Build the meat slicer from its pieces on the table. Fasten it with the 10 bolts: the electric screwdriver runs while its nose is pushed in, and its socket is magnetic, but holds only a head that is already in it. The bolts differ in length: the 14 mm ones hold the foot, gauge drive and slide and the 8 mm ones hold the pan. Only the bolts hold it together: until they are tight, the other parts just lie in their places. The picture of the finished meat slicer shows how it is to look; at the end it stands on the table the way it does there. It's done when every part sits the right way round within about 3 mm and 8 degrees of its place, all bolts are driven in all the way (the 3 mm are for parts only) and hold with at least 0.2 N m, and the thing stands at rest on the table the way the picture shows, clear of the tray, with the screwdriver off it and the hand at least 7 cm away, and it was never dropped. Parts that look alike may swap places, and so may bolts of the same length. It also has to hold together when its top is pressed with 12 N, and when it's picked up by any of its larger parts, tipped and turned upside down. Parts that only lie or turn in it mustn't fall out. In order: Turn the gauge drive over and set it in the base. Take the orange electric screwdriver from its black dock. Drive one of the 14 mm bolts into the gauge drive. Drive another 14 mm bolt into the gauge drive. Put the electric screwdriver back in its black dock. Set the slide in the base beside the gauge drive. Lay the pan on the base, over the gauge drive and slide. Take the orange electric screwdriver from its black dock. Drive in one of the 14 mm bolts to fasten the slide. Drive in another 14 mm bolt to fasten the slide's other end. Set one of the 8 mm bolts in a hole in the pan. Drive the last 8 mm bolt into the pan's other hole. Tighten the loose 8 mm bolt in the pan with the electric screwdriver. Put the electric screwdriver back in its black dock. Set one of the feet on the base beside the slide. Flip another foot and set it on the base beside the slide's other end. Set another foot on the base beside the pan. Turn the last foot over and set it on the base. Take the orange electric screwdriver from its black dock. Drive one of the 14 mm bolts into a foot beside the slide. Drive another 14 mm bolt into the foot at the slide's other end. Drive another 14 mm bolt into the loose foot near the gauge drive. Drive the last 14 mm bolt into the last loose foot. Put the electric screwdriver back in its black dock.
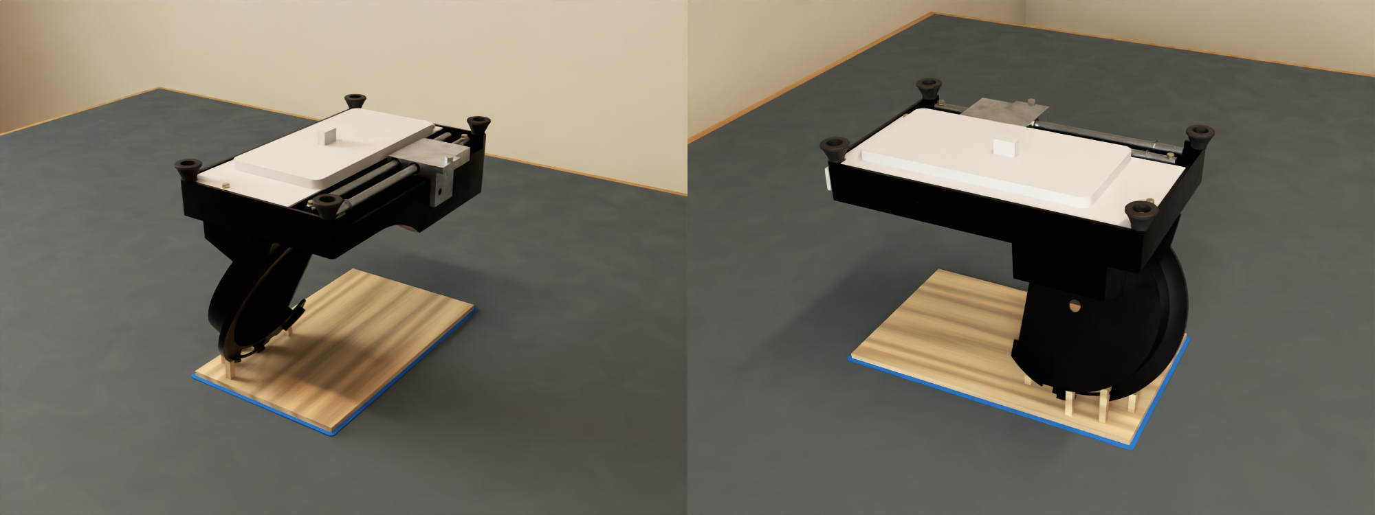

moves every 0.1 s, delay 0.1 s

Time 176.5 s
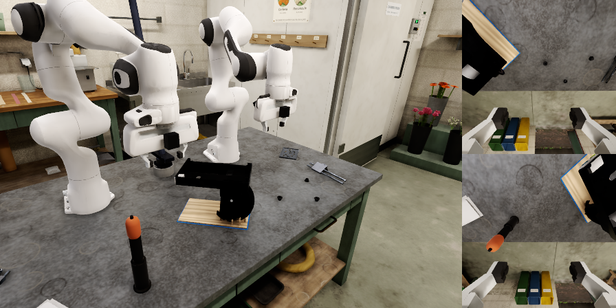C525 R456585415499600501575500566080e361500482 L541586496500600500575500566080e487500598

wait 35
R498501499500500500469
R493504498500501500500
R485508495500503500500
R476513492500505501500
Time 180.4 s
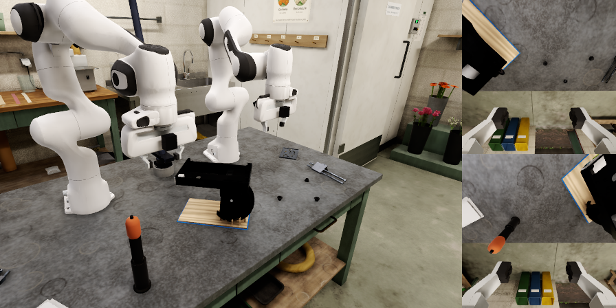C525 R453586414499600501576500565056e360500483 L541586496500600500575500566080e487500598

R467518489499507501500
R460522488499508501500
R457523487499508501500
R456525485500508502500
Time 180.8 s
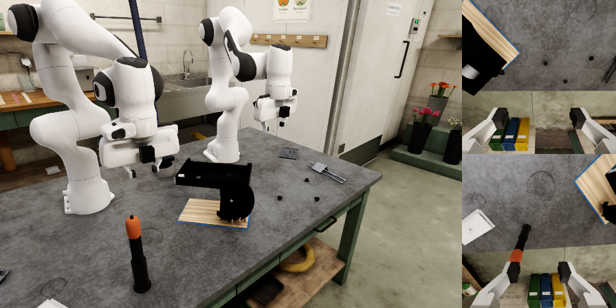C525 R437595410498600500583502556049e355500486 L541586496500600500575500566080e487500598

R457525484500509502500
R457525484499509501500
R456525485499508501500
R456525487499508502500
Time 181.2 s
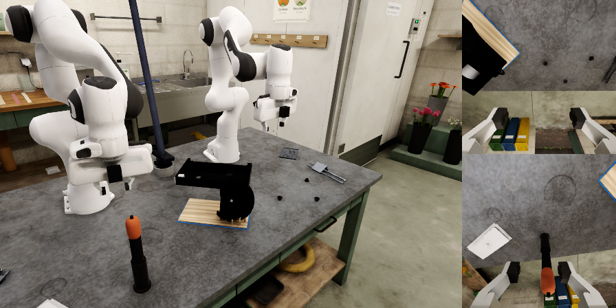C525 R418606404496600500589503545049e353501488 L541586496500600500575500566080e487500598

R457524488499508502500
R457523487499509502500
R455522486499509502500
R454522487499508501500
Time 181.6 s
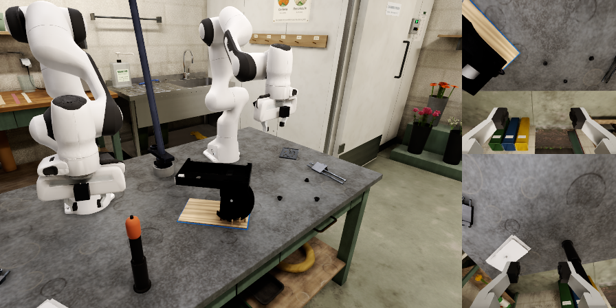C525 R399616400494600500594506534049e353500487 L541586496500600500575500566080e487500598

R454522487499508501500
R454523487499508502500
R455523487499509502500
R456523487499509502500
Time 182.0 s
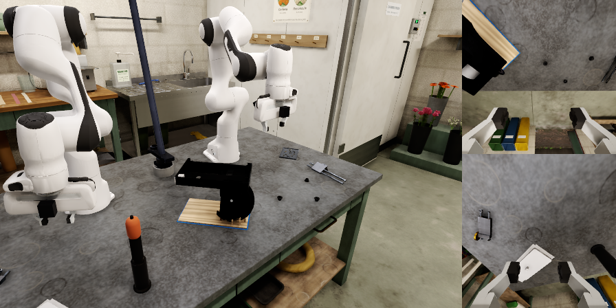C525 R379625395492600501597507522049e354500482 L541586496500600500575500566080e487500598

R457523487499509502500
R457523486499508502500
R457522485498508502500
R456522484498509502500
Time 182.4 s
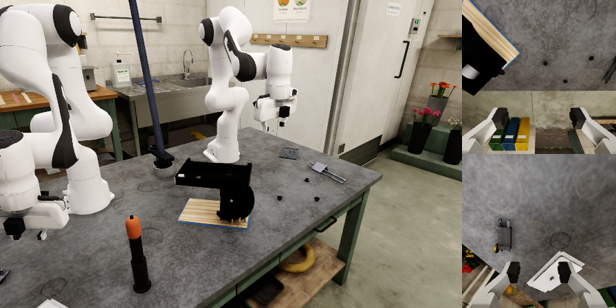C525 R361635390490600501599510510049e356501470 L541586496500600500575500566080e487500598

R456522485499508502500
R459521486499507502500
R466517489499507501500
R476511491499505501500
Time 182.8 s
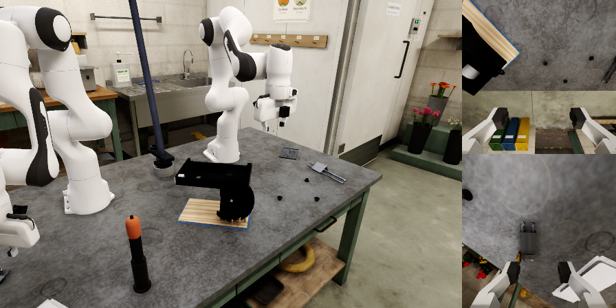C525 R344644386489599502599511498049e356503456 L541586496500600500575500566080e487500598

R486506493499503501500
hold
R499501499
hold
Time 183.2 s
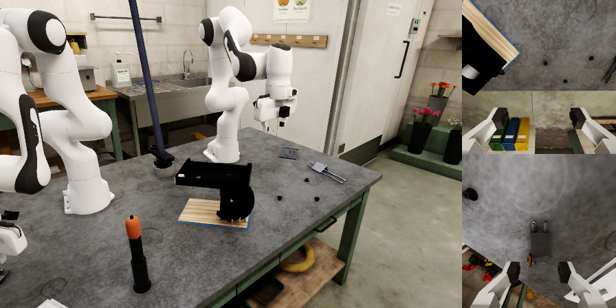C525 R340645385488599501599512496049e356504453 L541586496500600500575500566080e487500598

hold
hold
R500500500
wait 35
R500504500
R499509500
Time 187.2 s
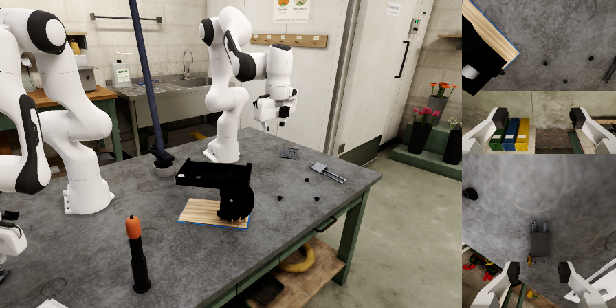C525 R340646384488599501599512496049e356505452 L541586496500600500575500566080e487500598

R498518499
R497525497
R497529498
R498528499
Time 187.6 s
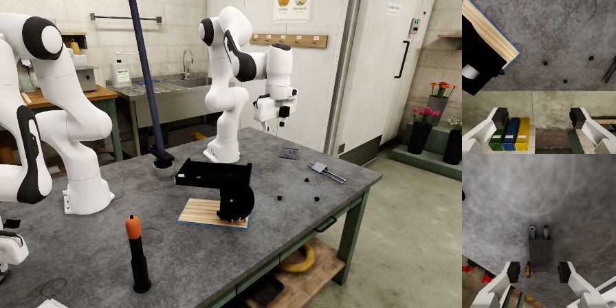C525 R339655384488599501599512496049e357510441 L541586496500600500575500566080e487500598

R498524500
R498518500
R498511500
R498505501
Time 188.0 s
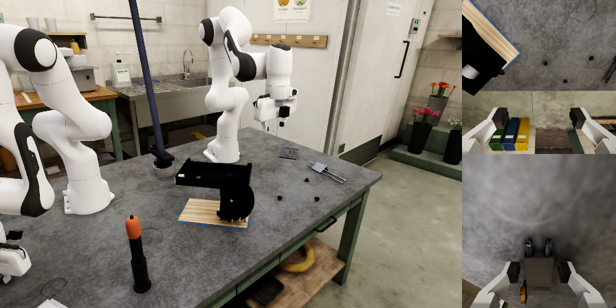C525 R338663384488599501599512496049e357515433 L541586496500600500575500566080e487500598

hold
R499500500
R500501500500500500460
R500501500500500500460
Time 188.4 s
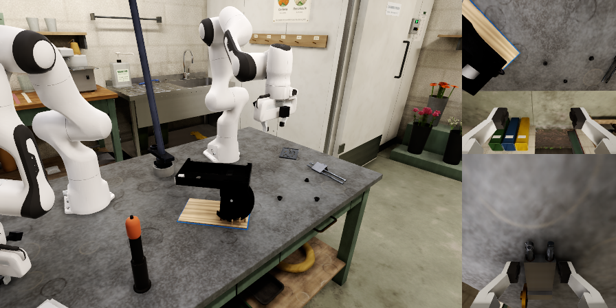C525 R338664384488599501599512496049e357515432 L541586496500600500575500566080e487500598

R500500500500500500460
R500499500500500500463
hold
hold
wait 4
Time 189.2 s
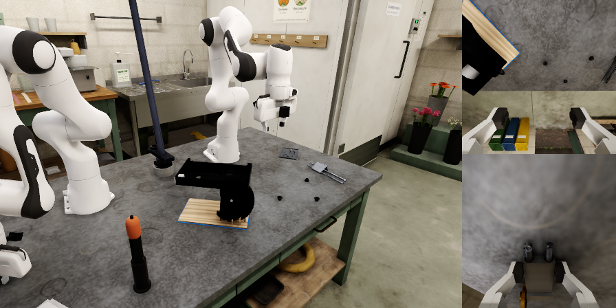C525 R338664384488599501599512496037e357515432 L541586496500600500575500566080e487500598

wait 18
L499500499500500500469
R500496500 L495499496497502500500
R500491500 L490498491494504501500
R501483501 L481497482489507502500
R502476503501500500500 L472496473485510503500
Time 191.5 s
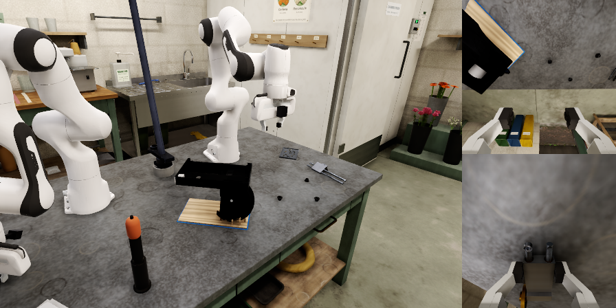C525 R338660384488599501599512496037e357513436 L536585492497600491579507561052e486500599

R510470505504502500500 L464493467481513503500
R518468509508504499500 L461490465479514504500
R528468512511505498500 L462489464477514504500
R534470514514506497500 L464489465477514504500
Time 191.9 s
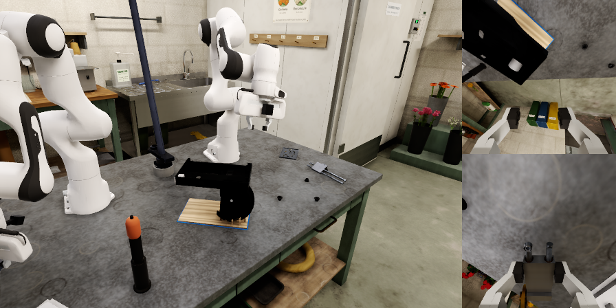C525 R345648387490599511599511492037e358505451 L520581478486593465588528539049e486500602

R538471515516507497500 L466487466477514504500
R539472516517508497500 L466484466477515504500
R541472517517508497500 L468483468476515504500
R541474518517508496500 L470483471476515504500
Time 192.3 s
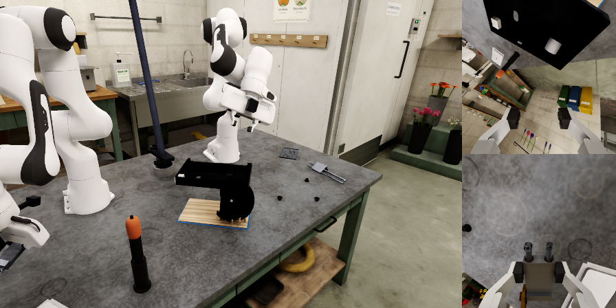C525 R361636394497594533598509483037e359502461 L505575465469575442590542507049e491500600

R541474517517508496500 L473483473477514504500
R541475517517508496500 L475483474478514504500
R543473517517508496500 L475482476478515504500
R544472518517508496500 L476481477477515504500
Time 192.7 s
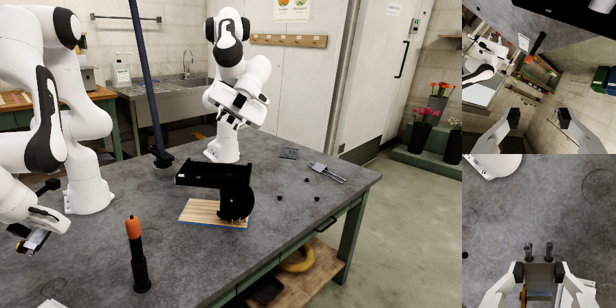C525 R379625400508584553596508473037e361502463 L493568455451552430585546474049e494500594

R545470518517508497500 L479483480478514504500
R544470518518508496500 L483487483481512504500
R543472517518508496500 L489490487486509504500
R541474515517508496500 L493493492491506503500
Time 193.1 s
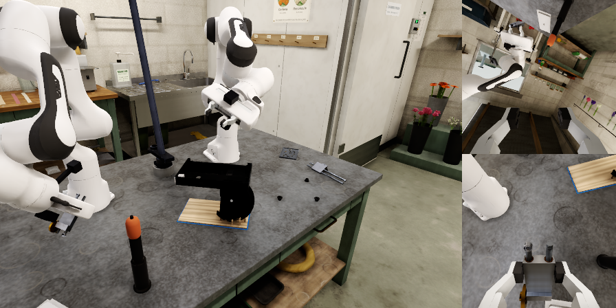C525 R397613407520569570593510464037e363502462 L485562448436529429575540448049e495501588

R542474515517508496500 L497496496495503501500
R543473516517508496500
R543471518517508496500
R543470518517508496500
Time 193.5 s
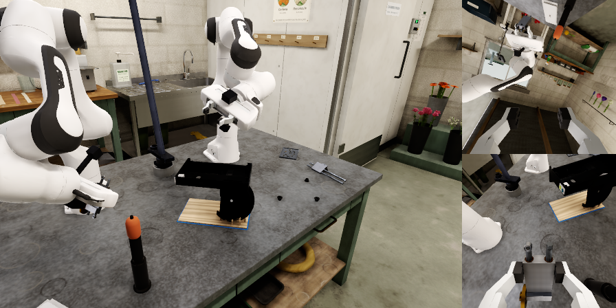C525 R415602413531550581589514457037e366503460 L485561447434525430574538444049e495501587

R542470518518508496500
R541471517518508496500 L500500500
R541471516517509497500
R542471516517509497500
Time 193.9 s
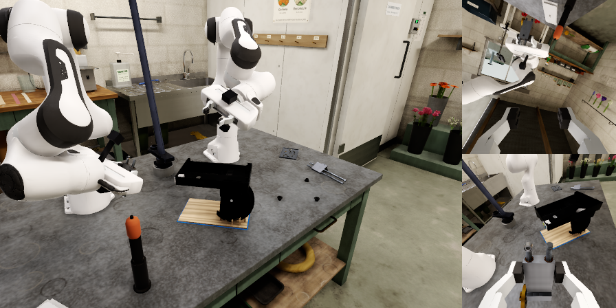C525 R433589419543528586585520451037e368503459 L485561447434525430574538444049e495501587

R543471516517508496500
R542472516517508496500
R540472516516509496500
R539471517516509496500
